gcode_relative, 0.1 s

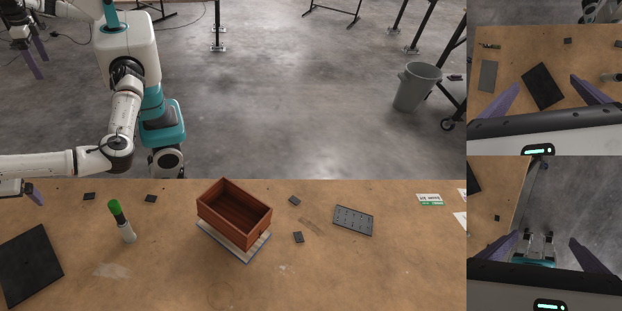R 371 -37 1180, 0 0 -100, -1 -100 0, 128. L 416 519 1062, 17 -36 -92, -98 0 -18, 128. Base. Camera -49 1139 1767, -20 -66 -72, -96 27 2

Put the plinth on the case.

T2 G91 G1 X9.4 Y-1.5 Z-7.8 A1.1 B1.7 C2.3 S128.0
